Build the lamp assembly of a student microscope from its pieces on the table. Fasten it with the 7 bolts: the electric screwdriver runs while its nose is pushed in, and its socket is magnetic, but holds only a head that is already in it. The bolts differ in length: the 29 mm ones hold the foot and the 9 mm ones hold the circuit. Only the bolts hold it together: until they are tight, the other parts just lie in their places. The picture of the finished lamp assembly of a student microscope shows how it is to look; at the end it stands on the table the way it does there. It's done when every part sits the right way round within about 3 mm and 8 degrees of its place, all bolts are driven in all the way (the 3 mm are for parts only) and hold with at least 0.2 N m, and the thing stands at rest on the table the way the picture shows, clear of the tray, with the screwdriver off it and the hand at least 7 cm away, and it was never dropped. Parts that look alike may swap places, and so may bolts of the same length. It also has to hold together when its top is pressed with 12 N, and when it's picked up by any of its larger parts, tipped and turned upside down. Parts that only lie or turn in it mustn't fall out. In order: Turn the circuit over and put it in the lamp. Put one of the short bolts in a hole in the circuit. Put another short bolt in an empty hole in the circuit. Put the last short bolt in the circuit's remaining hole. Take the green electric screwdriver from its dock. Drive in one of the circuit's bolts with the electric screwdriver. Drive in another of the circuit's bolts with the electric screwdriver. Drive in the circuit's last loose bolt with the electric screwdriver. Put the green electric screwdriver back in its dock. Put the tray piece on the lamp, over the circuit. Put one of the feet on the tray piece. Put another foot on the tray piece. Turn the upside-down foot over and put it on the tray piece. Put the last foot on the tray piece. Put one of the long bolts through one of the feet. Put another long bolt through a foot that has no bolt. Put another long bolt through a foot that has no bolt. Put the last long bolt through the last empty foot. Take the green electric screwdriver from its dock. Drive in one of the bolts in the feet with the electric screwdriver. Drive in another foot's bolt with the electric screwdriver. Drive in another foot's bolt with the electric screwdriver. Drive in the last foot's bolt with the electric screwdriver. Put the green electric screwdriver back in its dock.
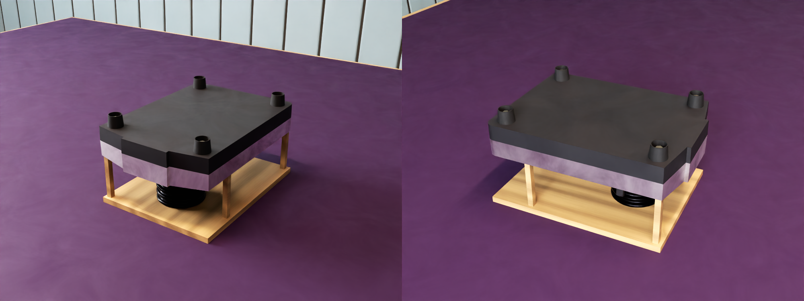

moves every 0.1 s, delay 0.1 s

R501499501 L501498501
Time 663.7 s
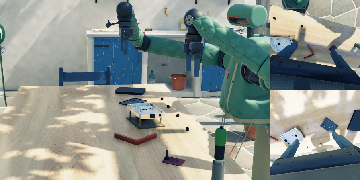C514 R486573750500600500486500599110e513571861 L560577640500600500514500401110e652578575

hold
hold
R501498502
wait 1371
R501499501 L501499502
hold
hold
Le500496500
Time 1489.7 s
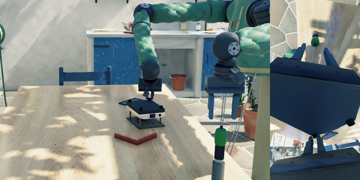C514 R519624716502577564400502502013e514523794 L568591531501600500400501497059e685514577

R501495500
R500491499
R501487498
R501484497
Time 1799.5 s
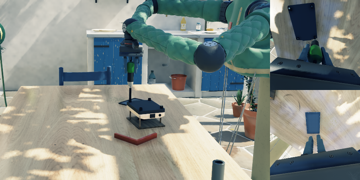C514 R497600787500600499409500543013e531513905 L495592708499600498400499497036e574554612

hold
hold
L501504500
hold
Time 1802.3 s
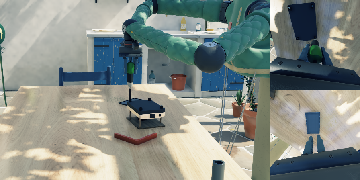C514 R497600787500600499409500543013e531513905 L495592708500600499400500495036e574555612

hold
L502504500
hold
hold
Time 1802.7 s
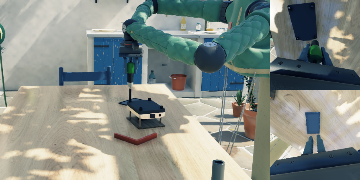C514 R497600787500600499409500543013e531513905 L495592708500600499400500496036e574555612

hold
hold
Le503576530
hold
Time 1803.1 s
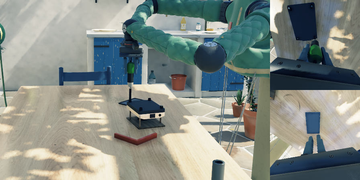C514 R497600787500600499410500543013e531513905 L495592708499600499400499497036e574555612

hold
L501505499502499500500
L501503500e499500501
L502502500e498495499
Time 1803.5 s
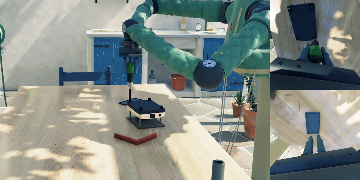C514 R497600787500600499409500543013e531513905 L495592708500600498400500496036e575573618

L502500500e498491497
L502497501e496489498
L501495501e496489498
L501494500e496489498
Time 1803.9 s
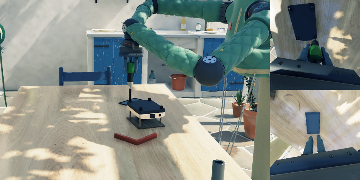C514 R497600787500600499409500543013e531513905 L495592708499600498400499496036e574568616

L501494500e496488498
L502493500e496488498
hold
hold
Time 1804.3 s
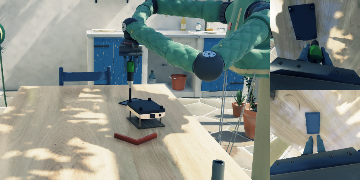C514 R497600787500600499409500543013e531513905 L495590708500600498400500496036e574563614

hold
hold
hold
hold
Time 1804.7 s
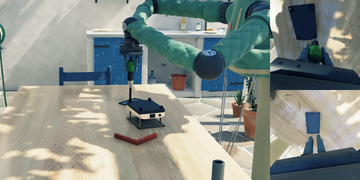C514 R497600787500600499410500543013e531513905 L495590708500600498400499496036e574562614

hold
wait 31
L501496500e496496502
L501493500e495490500
L501489500e495483499
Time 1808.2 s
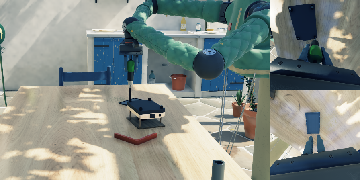C514 R497600787500600499409500543013e531513905 L495590708499600498400499496036e574562614

L503486500
L507482497e498482495
L513482493e503476489
L519481488e510479486
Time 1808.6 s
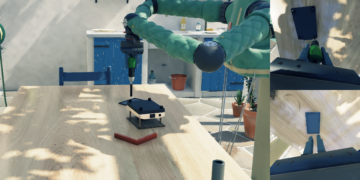C514 R497600787500600499409500543013e531513905 L497585707499600498400499496036e573554611

L526485484
L531491481
L532494480
L533498480
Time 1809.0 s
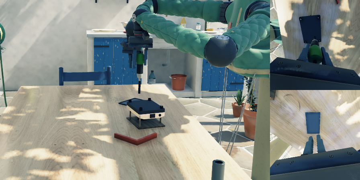C514 R497600787500600499409500543013e531513905 L508580700499600498400499496036e582547603

L534502480
L534505480
L534507480
L529508483e529497486
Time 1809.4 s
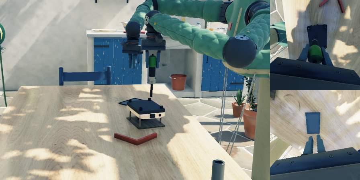C514 R497600786500600499410500543013e531513905 L522582690499600498400499496036e597547593

L525508484
L519506489
L513505494
L506501498
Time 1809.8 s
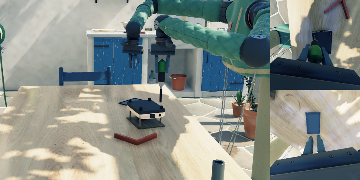C514 R497600786500600500410500543013e531513905 L532586684499600498400499496036e610545587

hold
L501497501
hold
hold
hold
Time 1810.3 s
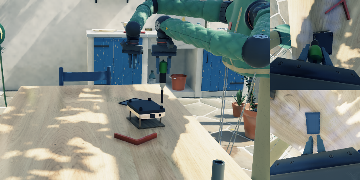C514 R497600786500600500409500543013e531513905 L533587683499600498400499496036e611545586

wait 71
L501498501
L501499502
L500502502
L500503502
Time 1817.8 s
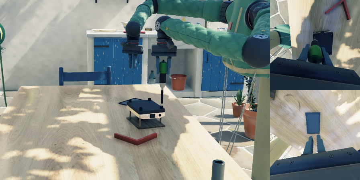C514 R497600786500600500409500543013e531513905 L533587683499600498400499496036e611545586

L501503502
L501503502
L501503501
L501504501
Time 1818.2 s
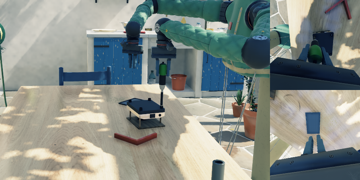C514 R497600786500600500409500543013e531513905 L532589683500600498400499496036e611546586

hold
hold
hold
L501502501
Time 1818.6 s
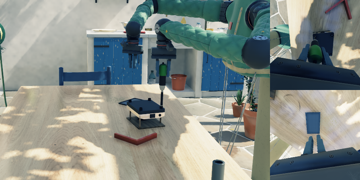C514 R497600786500600499409500543013e531513905 L532590683500600498400499496036e611546586

L501503501500501500500
hold
hold
L501501501
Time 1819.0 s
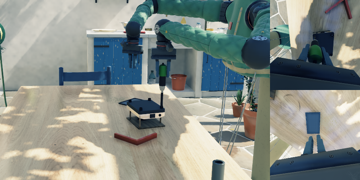C514 R497600786500600499409500543013e531513905 L532590683500600498400500497036e611547587

L501502501
L501503501
hold
hold
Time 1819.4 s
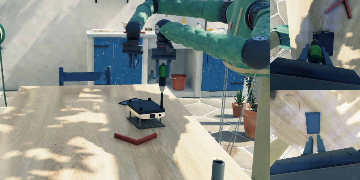C514 R497600786500600499409500543013e531513905 L532591683500600498400499497036e611547587

hold
L501502500
L501503500
hold
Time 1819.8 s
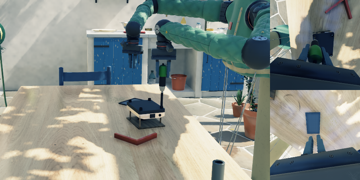C514 R497600786500600499409500543013e531513905 L532591683500600498400500497036e611547587

hold
hold
hold
hold
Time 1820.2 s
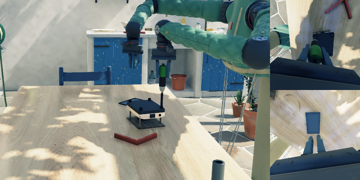C514 R497600786500600499409500543013e531513905 L532591683500600498400499497036e611547587

hold
L501503501
hold
hold
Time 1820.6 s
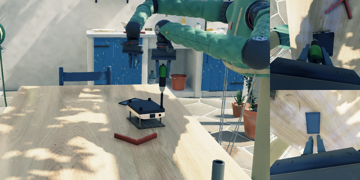C514 R497600786500600499409500543013e531513905 L532591683500600498400499497036e611547587

hold
hold
hold
hold
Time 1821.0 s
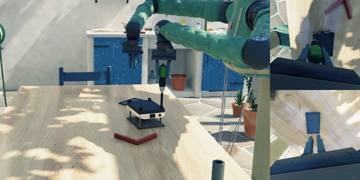C514 R497600786500600499409500543013e531513905 L532591683500600498400500497036e611547587

hold
hold
L501503500
hold
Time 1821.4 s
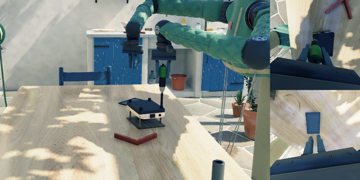C514 R497600786500600499409500543013e531513905 L532591683500600498400500497036e611547587

hold
hold
hold
hold
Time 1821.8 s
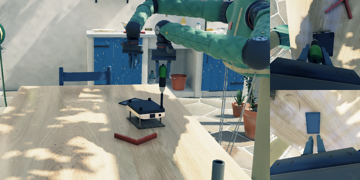C514 R497600786500600499410500543013e531513905 L532592683500600498400500497036e611547587

hold
hold
L501503501
hold
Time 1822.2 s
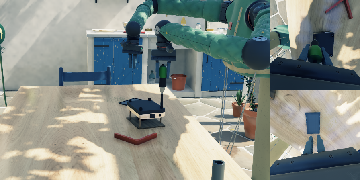C514 R497600786500600499409500543013e531513905 L532592683500600498400500497036e611547587

hold
hold
hold
hold
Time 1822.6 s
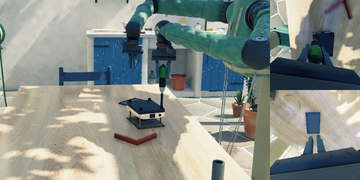C514 R497600786500600499409500543013e531513905 L532592683500600498400500497036e611547587

hold
hold
hold
L501503500
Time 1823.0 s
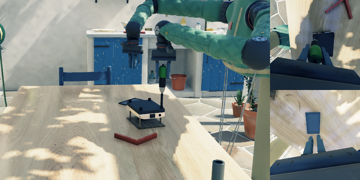C514 R497600786500600499409500543013e531513905 L532592683500600498400500497036e611547587

hold
hold
hold
hold
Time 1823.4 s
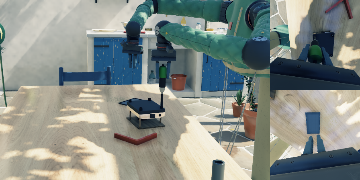C514 R497600786500600499409500543013e531513905 L532592683500600498400500497036e611547587

hold
L501503501
hold
hold
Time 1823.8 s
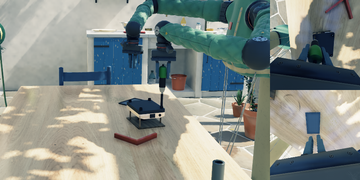C514 R497600786500600499409500543013e531513905 L532592683500600498400500497036e611547587

hold
hold
hold
hold
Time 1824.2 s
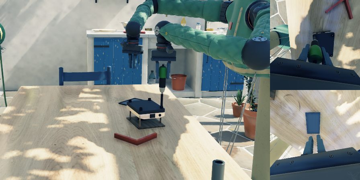C514 R497600786500600499409500543013e531513905 L532592683500600498400500497036e611547587

hold
L501503501
hold
hold
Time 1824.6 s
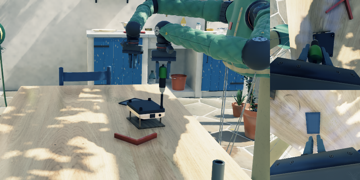C514 R497600786500600499409500543013e531513905 L532592683500600498400500496036e611547587

hold
hold
L501503500
hold
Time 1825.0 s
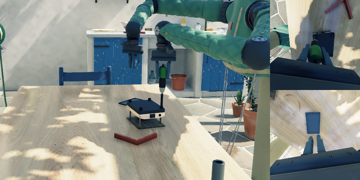C514 R497600786500600499409500543013e531513905 L532592683500600498400500497036e611547587

hold
Le502579522
hold
hold
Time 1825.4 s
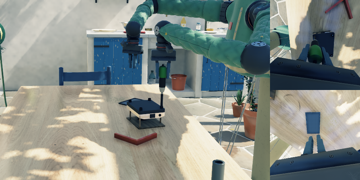C514 R497600787500600499410500543013e531513905 L532592684500600496400500498036e611552588

hold
hold
L501501501e497497499
L501499501e496492498
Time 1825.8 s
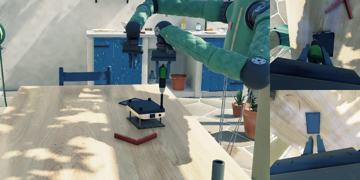C514 R497600786500600499409500543013e531513905 L532592683500600498400500497036e613566592

L501497501e496491498
L501496501
L501495501
L501494501
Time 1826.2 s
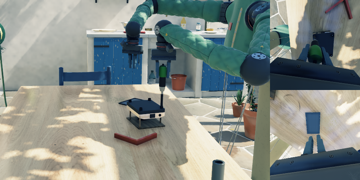C514 R497600786500600500409500543013e531513905 L532591683500600498400500497036e612562590

L501493501
hold
hold
hold
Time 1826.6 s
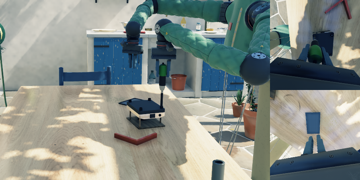C514 R497599786500600499409500543013e531513905 L532590683499600498400499497036e612562590

L501498501
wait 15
L501495501
L501492501
L501487500
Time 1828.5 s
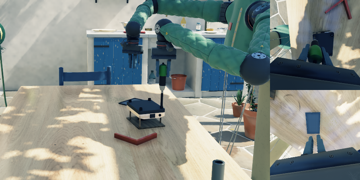C514 R497600786500600500410500543013e531513905 L532590683500600498400499497036e612561590

L502484497e496487497
L504484489e505476491
L507486479
L510491468
